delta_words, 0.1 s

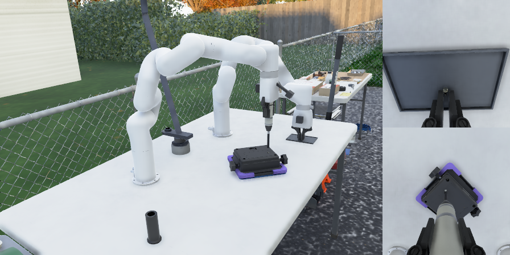R 312 404 1339, -1 100 -1, -60 -1 -80, 34. L 561 648 1640, -5 100 -7, 80 0 -61, 7. Camera 677, -2 32 95, 100 7 0

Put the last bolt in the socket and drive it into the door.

R up 1 close 34 L left 1 down 2 close 5
